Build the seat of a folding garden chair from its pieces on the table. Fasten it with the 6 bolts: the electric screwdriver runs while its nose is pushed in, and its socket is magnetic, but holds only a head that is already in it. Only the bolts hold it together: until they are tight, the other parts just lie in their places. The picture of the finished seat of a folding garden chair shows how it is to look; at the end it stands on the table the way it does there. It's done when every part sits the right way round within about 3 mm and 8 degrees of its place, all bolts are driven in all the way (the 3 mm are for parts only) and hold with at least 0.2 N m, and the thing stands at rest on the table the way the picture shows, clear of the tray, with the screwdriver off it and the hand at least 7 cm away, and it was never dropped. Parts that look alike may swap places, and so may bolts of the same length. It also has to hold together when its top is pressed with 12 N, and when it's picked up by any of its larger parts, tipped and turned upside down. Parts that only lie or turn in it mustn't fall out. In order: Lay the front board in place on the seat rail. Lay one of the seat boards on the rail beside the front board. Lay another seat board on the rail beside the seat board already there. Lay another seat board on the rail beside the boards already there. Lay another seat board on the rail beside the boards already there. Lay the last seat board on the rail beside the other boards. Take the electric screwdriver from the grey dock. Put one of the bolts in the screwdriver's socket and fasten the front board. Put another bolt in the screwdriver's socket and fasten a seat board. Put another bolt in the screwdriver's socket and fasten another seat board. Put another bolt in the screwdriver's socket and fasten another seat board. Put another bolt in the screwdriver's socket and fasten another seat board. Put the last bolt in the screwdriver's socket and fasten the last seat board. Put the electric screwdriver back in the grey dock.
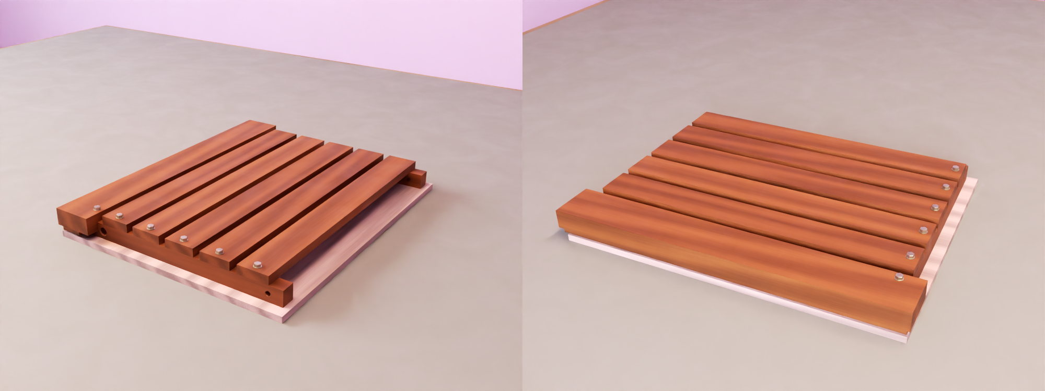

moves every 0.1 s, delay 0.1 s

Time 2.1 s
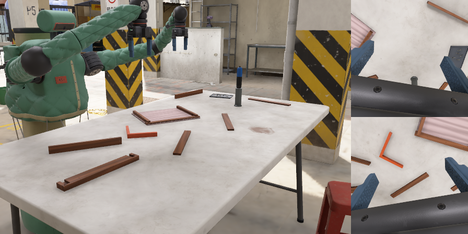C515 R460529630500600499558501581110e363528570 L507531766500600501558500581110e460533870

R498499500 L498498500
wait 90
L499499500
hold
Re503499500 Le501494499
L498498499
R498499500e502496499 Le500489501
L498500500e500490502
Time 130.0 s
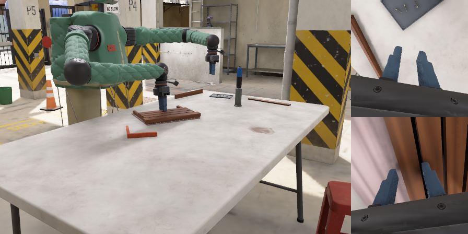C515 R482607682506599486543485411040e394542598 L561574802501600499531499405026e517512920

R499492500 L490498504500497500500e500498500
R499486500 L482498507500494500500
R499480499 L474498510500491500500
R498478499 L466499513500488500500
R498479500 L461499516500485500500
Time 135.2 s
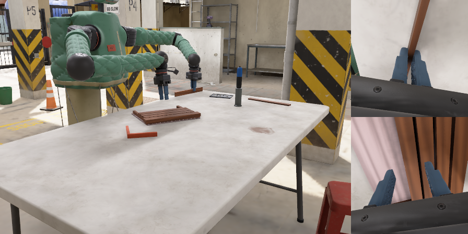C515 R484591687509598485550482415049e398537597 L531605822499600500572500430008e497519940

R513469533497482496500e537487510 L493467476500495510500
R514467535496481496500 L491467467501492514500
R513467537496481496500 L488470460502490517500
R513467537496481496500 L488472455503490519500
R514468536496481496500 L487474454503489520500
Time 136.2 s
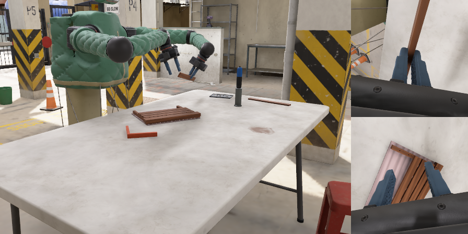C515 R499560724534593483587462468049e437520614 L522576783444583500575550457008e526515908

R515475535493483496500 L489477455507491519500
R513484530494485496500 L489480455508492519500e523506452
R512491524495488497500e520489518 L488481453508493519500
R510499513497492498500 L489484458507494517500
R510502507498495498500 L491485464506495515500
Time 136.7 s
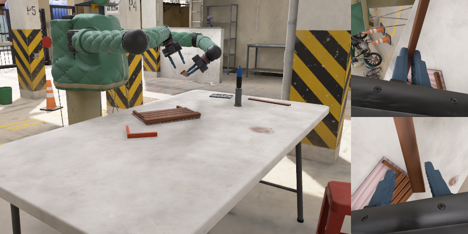C515 R507552739544588483589455497049e453512626 L517567759420559500558578476008e537519886

R505508502 L493491475504496510500e508507473
R503506500 L494494484503497507500
R500502499 L496496493
L498500498
R499498500 L499498499500500500500
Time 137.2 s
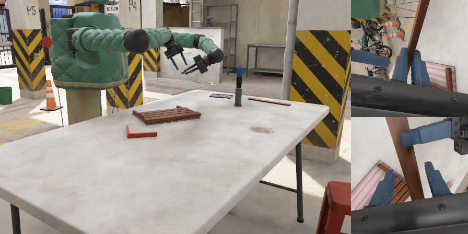C515 R509555740545588484589454500049e454511628 L515564750412547499547587484008e541521874

hold
L499499500
hold
R499500499
R500503498
R502507497
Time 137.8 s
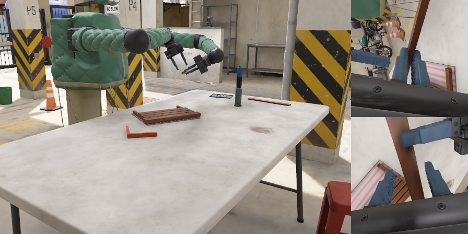C515 R510556740545588484589454500049e454511628 L515564750412547499547587484008e541521874

R505511497499500500500
R506513497
R505511497
R502507498500499500500
R500503499
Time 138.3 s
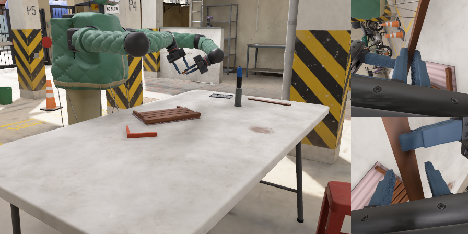C515 R513562739545588483589454501049e454514627 L515564750412547499547587484008e541521874

hold
hold
R499498500500500500474
hold
hold
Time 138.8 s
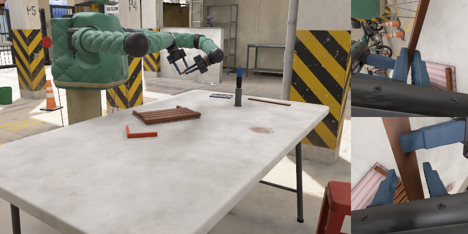C515 R513563739545588483589454501032e454515627 L515564750412547499547587484008e541521874

hold
hold
R498499500500500500492
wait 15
L499498499500500500515
hold
hold
hold
R499498499
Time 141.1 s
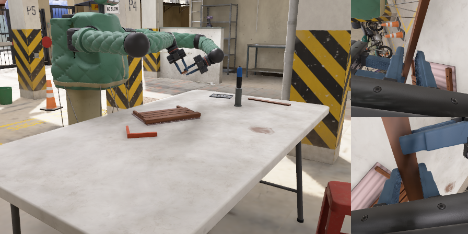C515 R513563739545588483589455501030e454515627 L515564750412547499547587483023e541521874

L503496500
L508494501
R497499498501502500500 L515491503501499499500
R494500494502504500500 L521489506501499498526
R489503487504507501500 L525490512502499497500
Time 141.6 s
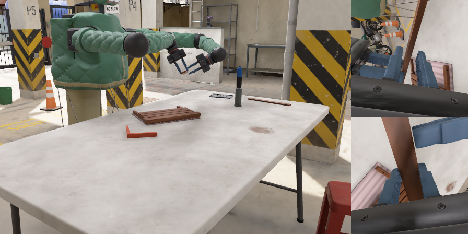C515 R513563738545588483589455499030e454515627 L520561751412548498547587485023e541521874

R483505480505512503500 L527493518504498495500e499490506
R478508471507517504500e473516478 L527497523506497493500
R474510464509521505500 L526499526507496492500e496490513
R472511461509523505500 L524500527507496491500
R470518461508524505500 L524505527507496491500
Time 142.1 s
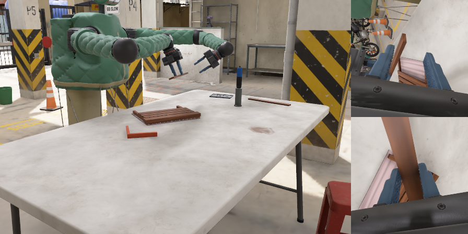C515 R503567724534593483587462469030e442521617 L535560762418557498557582495049e539514881

R472516462507524505500e458516476 L527502524506495491500e496493509
R471520462507525506500 L529505522506495491500
R472521463506525505500 L530505520506495491500
R471523463506524505500 L529507518506495491500
R473522464505523505500 L530504516506495491500e500494499
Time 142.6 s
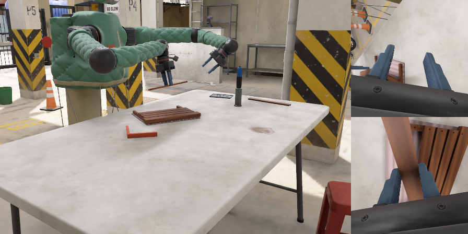C515 R488578704518597484567476429030e419531605 L550563774428569498569572509049e536511889

R476523467503520505500e464510487 L529504515506495491500
R481523474502516504500 L532504513506494490500
R486518482501512502500 L533504511505494490500
R492515490 L533506509505494491500
R497511495500502501500 L535506508505493491500
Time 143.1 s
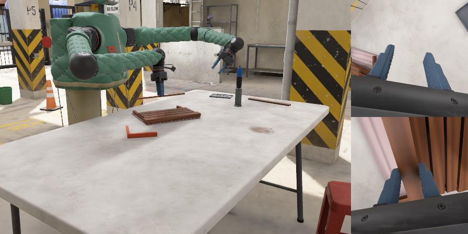C515 R478590691506599485544484411030e401536598 L567566781440580499578558524049e535507891

R499505499 L534507505504494491500e506497486
R499501500 L534508504504494491500
L535507501504493491500
L535507499504493490500
L536507496504493490500e509499476
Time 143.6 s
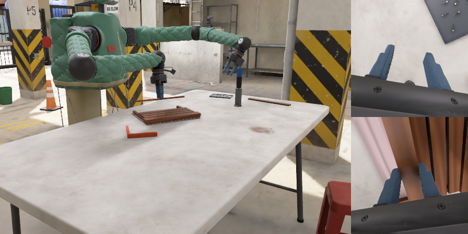C515 R478592690506599485543484411030e399537598 L586570784453588499582543538049e537506887

L536508495504493490500
L537508492503493491500
L539507491503493491500e511502468
L540509489503492490500
L539510488502492490500
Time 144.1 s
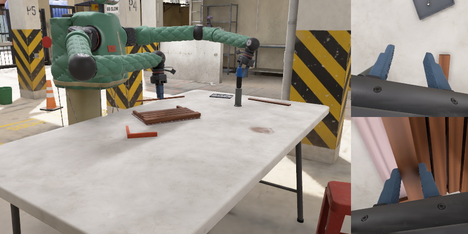C515 R478592690506599485543484411030e399537598 L607575780468595500582527551049e540505877

L539512487502493491500e510508462
Re503505500 L541510484502493490500
L541511481502492490500e510508452
Re503508500 L542513480501492491500
R500496500 L543507476501492490500e508510441
